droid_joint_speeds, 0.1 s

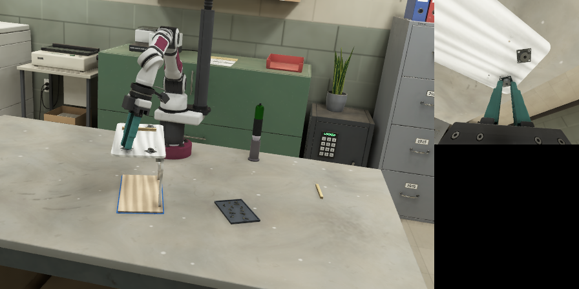R joints -7 44 60 -35 79 33, 550 16 214, 19 -19 -96, 70 71 0, 17. Camera 1778 473 669, -94 -15 -32, -19 98 9

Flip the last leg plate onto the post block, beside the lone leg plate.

[0.02, -0.03, 0.08, 0.02, -0.07, 0.01, 0.88]
